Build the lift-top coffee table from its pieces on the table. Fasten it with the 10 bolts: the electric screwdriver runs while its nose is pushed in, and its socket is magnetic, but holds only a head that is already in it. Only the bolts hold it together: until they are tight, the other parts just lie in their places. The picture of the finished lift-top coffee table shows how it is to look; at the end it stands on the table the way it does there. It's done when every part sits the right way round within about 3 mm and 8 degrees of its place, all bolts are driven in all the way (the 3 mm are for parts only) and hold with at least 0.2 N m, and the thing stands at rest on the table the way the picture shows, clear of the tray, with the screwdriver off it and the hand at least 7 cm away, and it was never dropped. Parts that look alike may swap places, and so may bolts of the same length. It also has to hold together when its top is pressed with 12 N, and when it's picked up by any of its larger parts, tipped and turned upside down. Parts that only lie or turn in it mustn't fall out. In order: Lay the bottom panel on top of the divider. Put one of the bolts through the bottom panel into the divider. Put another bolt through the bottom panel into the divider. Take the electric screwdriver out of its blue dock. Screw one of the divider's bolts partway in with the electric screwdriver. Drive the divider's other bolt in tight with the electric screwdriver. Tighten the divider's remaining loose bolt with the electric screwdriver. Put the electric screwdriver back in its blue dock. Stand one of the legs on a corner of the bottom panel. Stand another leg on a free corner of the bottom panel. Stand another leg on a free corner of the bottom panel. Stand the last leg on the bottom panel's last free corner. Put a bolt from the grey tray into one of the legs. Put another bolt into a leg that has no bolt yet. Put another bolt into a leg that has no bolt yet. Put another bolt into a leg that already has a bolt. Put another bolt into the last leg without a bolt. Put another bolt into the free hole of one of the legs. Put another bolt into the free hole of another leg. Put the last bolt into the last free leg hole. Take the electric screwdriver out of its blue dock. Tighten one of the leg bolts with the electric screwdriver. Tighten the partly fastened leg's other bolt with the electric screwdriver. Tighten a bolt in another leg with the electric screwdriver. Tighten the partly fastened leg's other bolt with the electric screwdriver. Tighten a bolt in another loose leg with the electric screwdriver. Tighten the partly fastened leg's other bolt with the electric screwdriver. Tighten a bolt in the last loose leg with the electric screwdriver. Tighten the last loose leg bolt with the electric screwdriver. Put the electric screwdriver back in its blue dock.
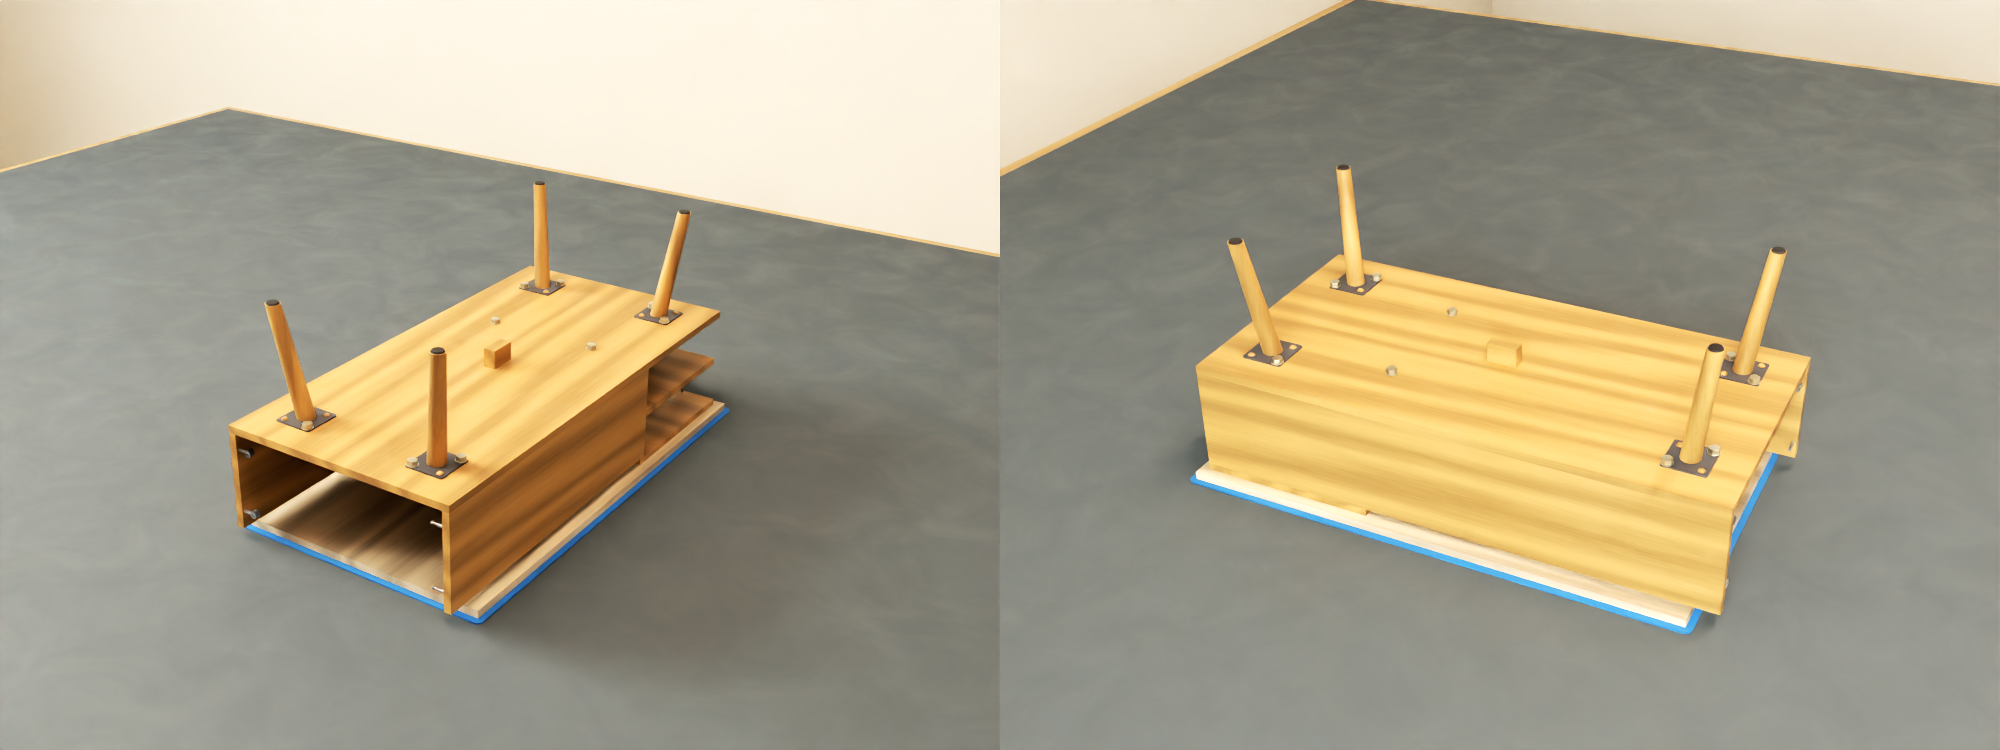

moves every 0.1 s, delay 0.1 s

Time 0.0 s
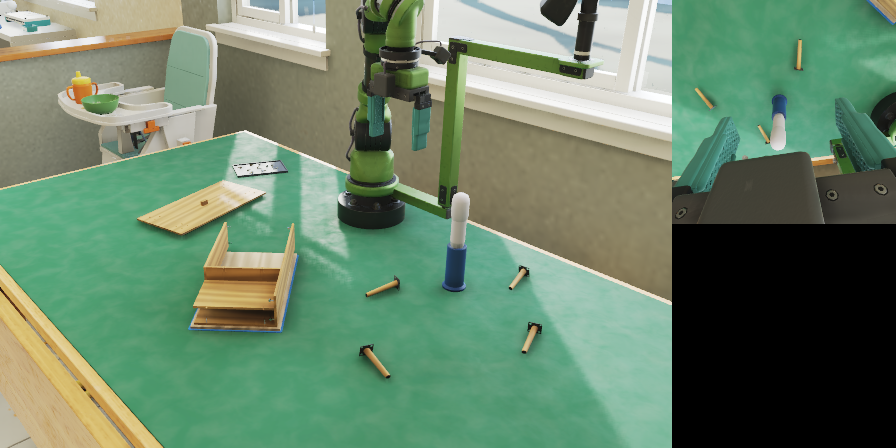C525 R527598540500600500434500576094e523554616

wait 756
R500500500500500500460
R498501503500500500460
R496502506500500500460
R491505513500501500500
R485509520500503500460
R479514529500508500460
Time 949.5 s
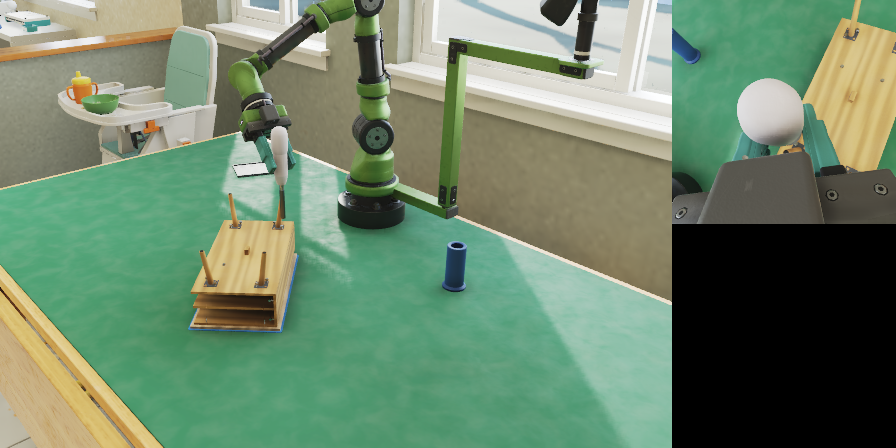C525 R473627581536571439414500449033e515549642

R500504500
hold
hold
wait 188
R499501501
R497502502
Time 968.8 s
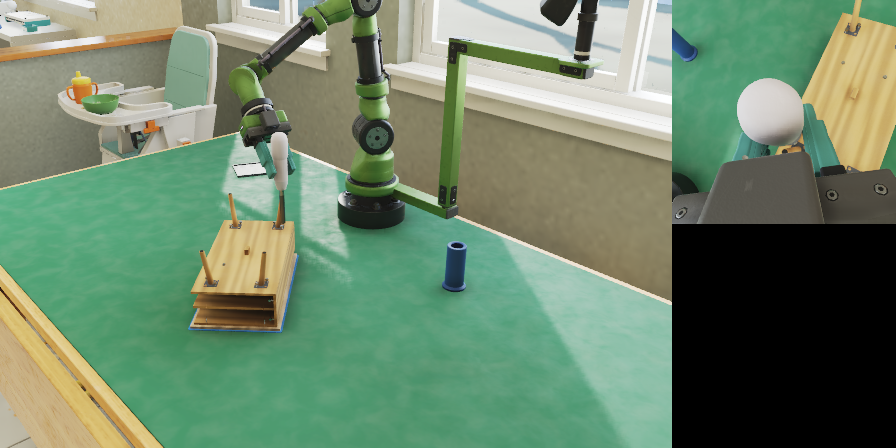C525 R473629581536571439414500449033e515549642

R497503503
R498503502
R499503501
R500503501
R500503501
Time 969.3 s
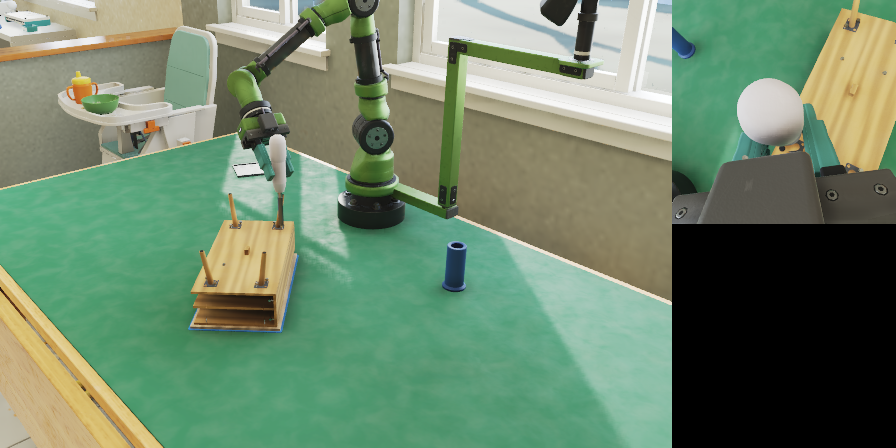C525 R472631582536571439414500449033e513549641

R500504501
R500505500
R500505500
R501505500
R501506500
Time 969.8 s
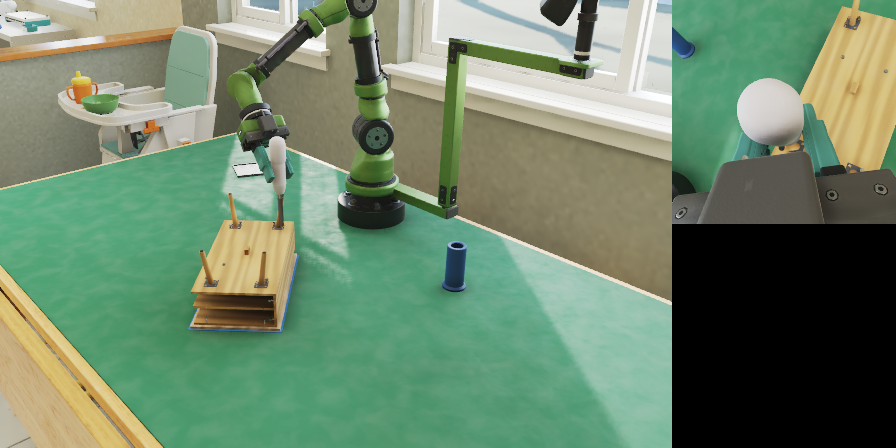C525 R472632582537570439414501449033e512550641

R501506500
hold
hold
hold
hold
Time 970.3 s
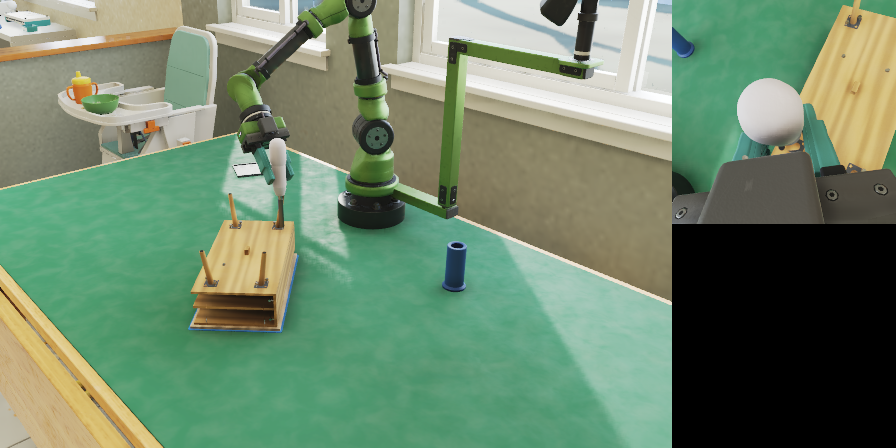C525 R472632582537570439414501449033e512550641

hold
hold
R501504501
R501505501
R500505501
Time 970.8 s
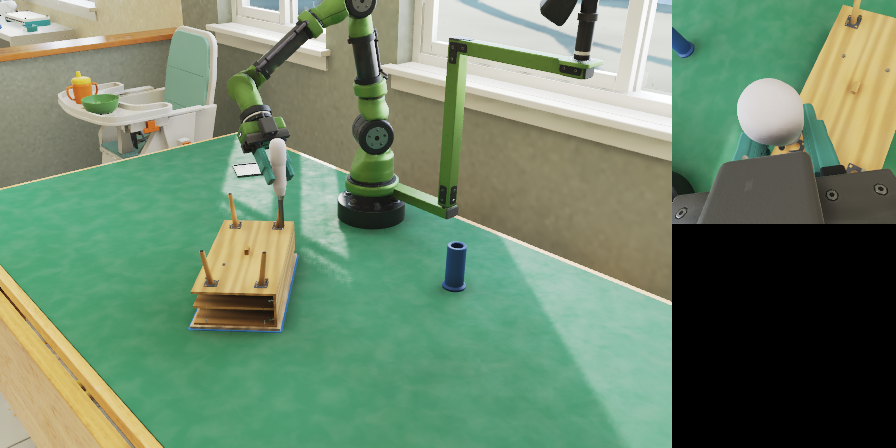C525 R472633583537570439414500449033e512550641

R500505501
R500506501501500501500
hold
hold
R501506501
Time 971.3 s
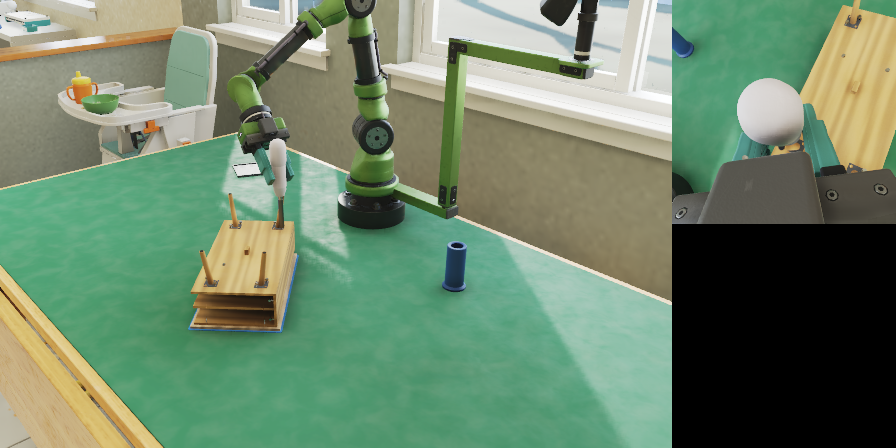C525 R472633583537570438414500449033e512550641

hold
R500507501
hold
hold
R501506501
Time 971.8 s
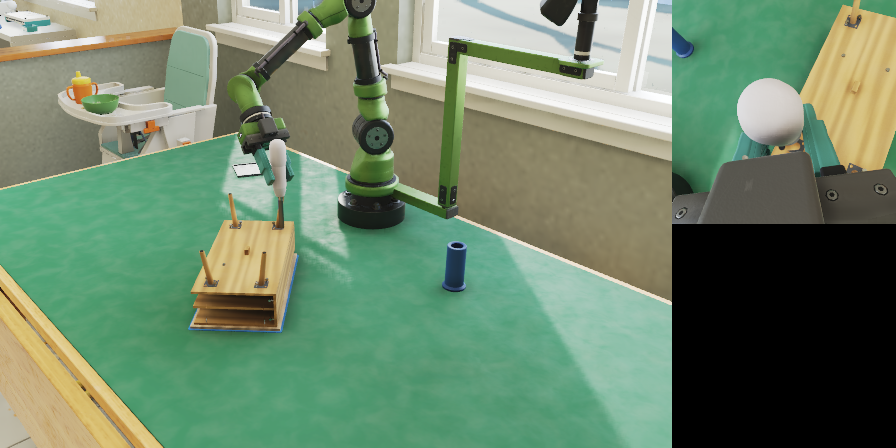C525 R472633583537570438414501449033e511550641

hold
hold
hold
hold
hold
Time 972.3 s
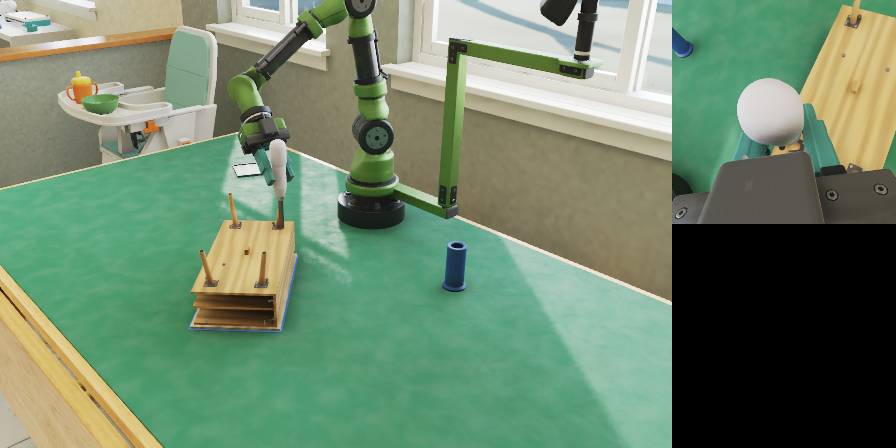C525 R472633583537570438414500449033e512550641

hold
R500506501
hold
hold
hold
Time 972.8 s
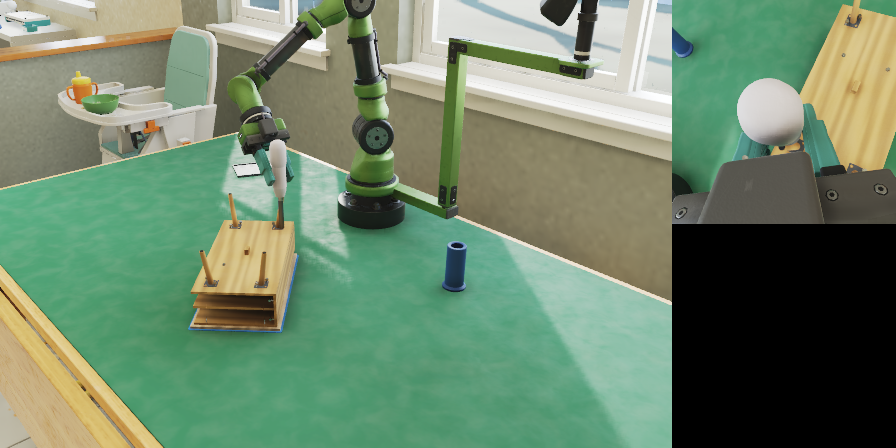C525 R472633583537570438414500449033e511550641

hold
hold
R501506501
hold
hold
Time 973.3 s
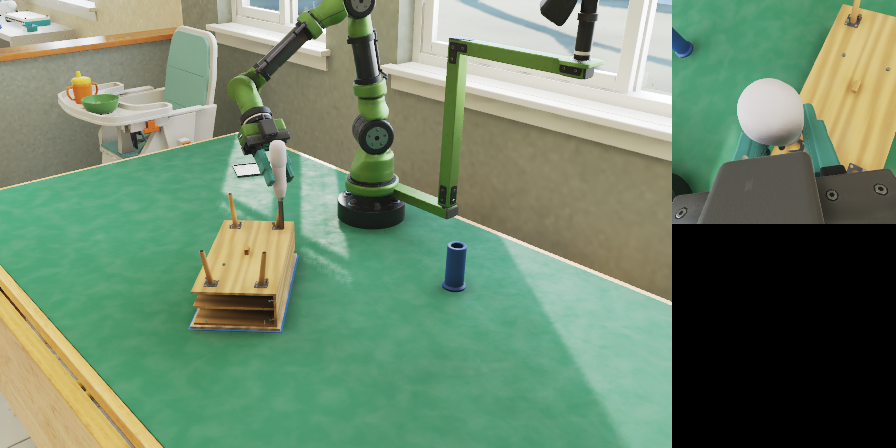C525 R472633583537570438414500449033e511550641

hold
R500506501
hold
R500507501
hold
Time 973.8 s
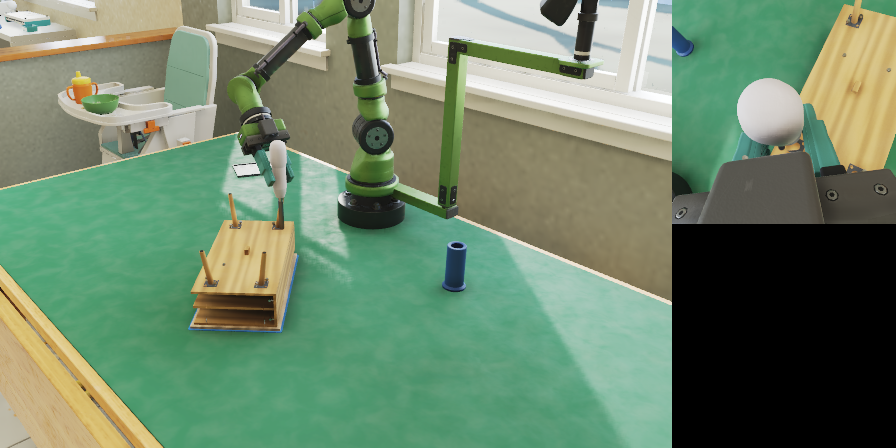C525 R472634583537570438414500449033e511550641

R501506501
hold
hold
hold
hold
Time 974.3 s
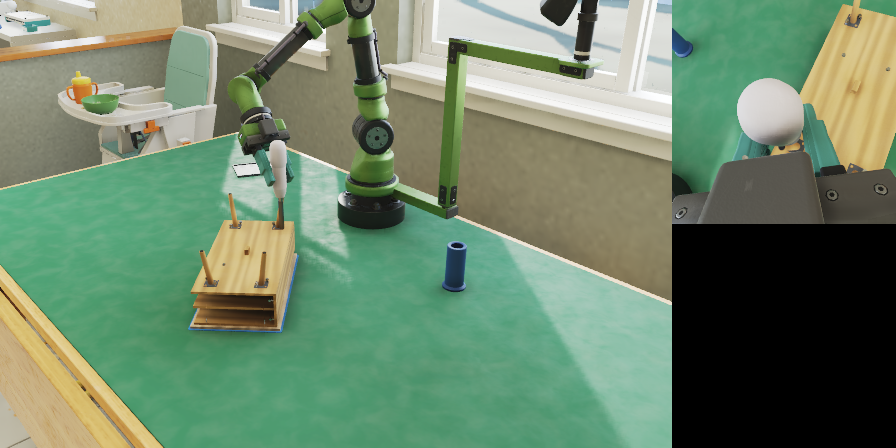C525 R472634583537570438414500449033e511550641

hold
hold
hold
hold
hold
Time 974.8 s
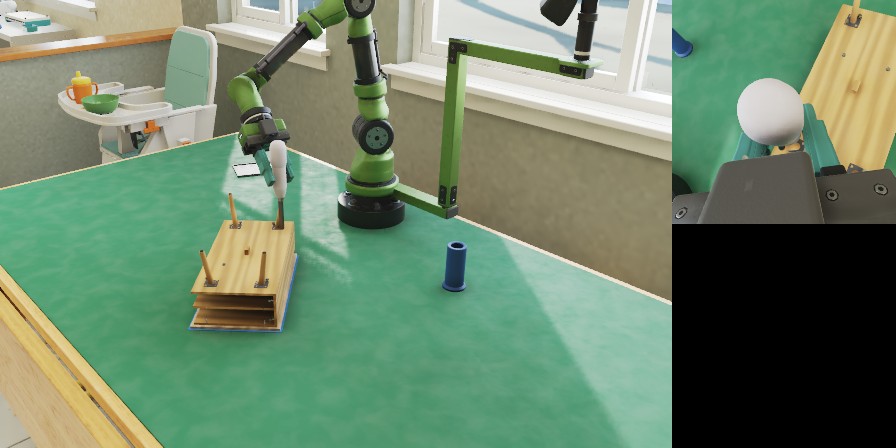C525 R472634583537570438414500449033e511550641

hold
hold
hold
hold
hold
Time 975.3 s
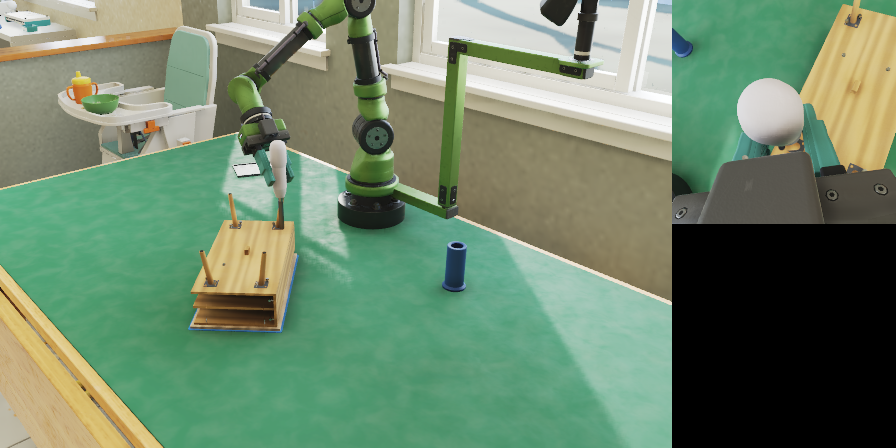C525 R472634583537570438414500449033e511550641

hold
hold
hold
hold
hold
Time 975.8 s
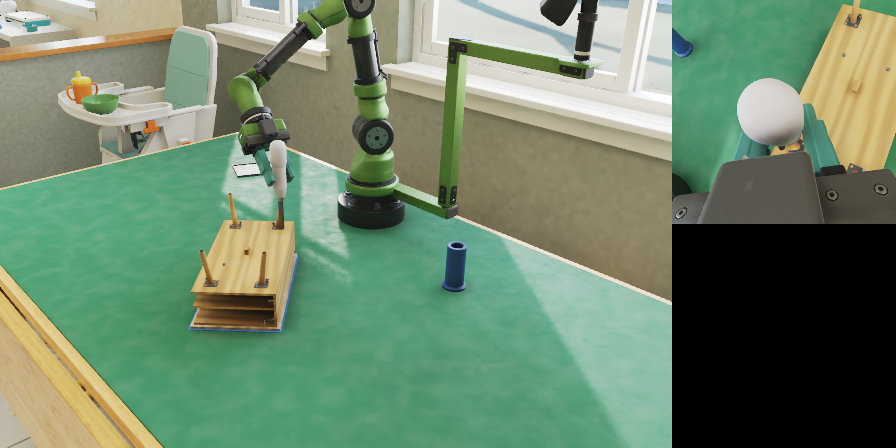C525 R472634583536570438414500449033e511550641

hold
hold
hold
hold
hold
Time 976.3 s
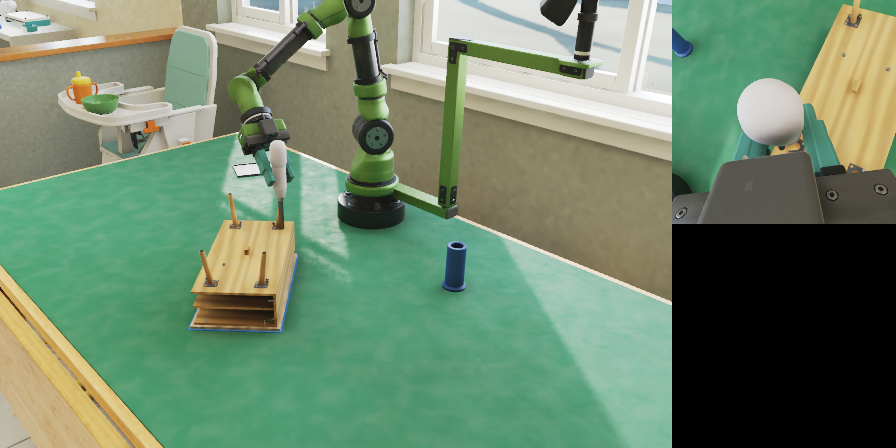C525 R472634583536570438414500449033e511550641

hold
hold
hold
hold
hold
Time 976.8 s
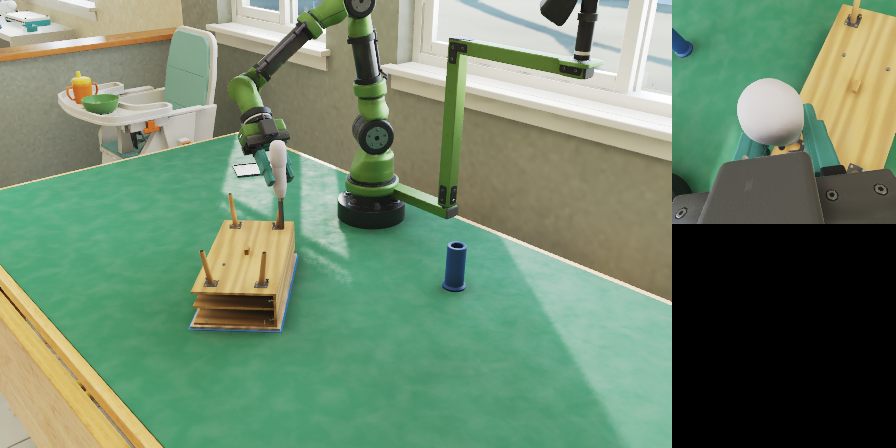C525 R472634583536570438414500449033e511550641

hold
hold
hold
hold
hold
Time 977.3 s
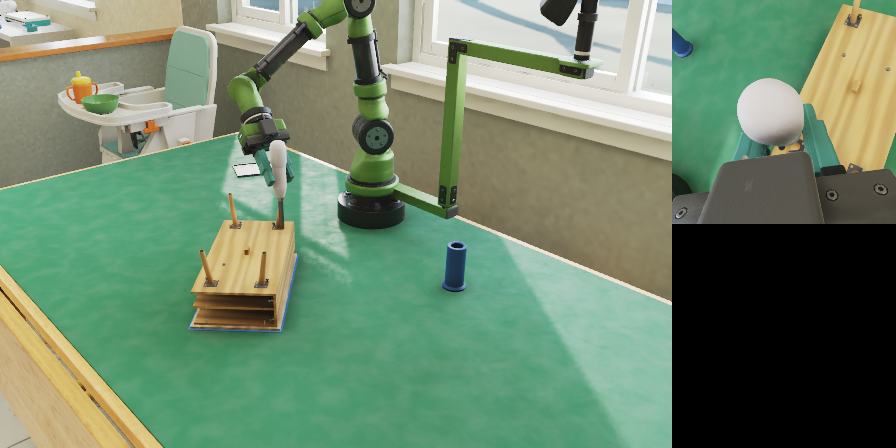C525 R472634583536570438414500449033e511550641

hold
hold
hold
hold
hold
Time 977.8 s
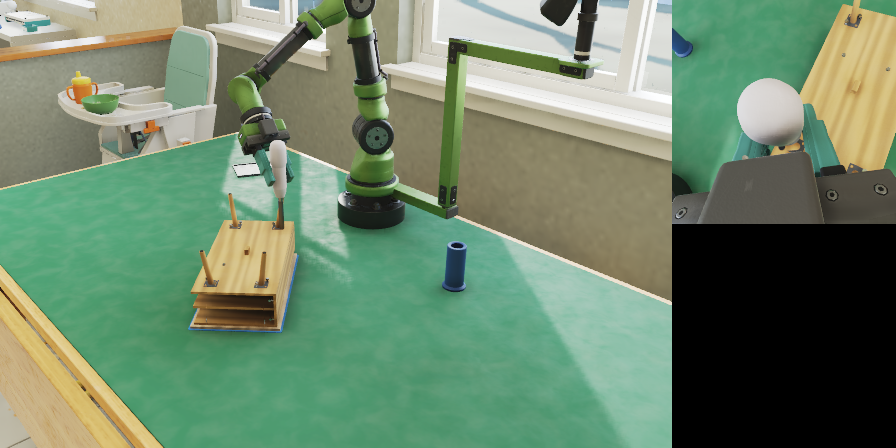C525 R472634583536570438414500449033e511550641

hold
hold
hold
hold
hold
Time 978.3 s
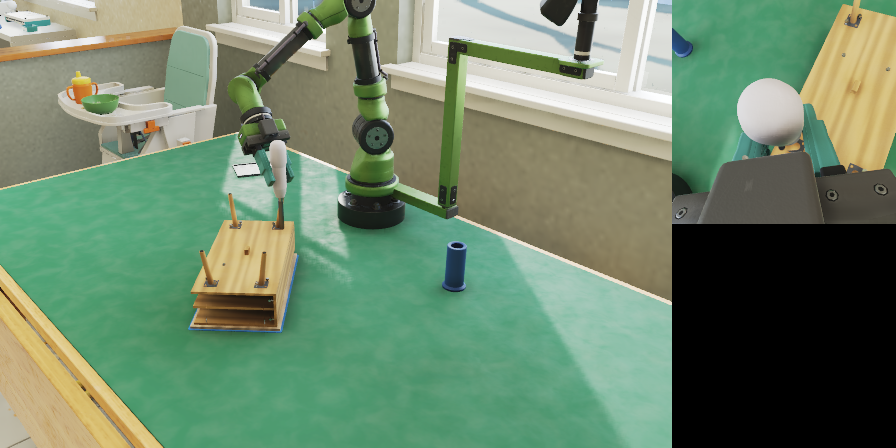C525 R472634583536570438414500449033e511550641

hold
hold
hold
hold
hold
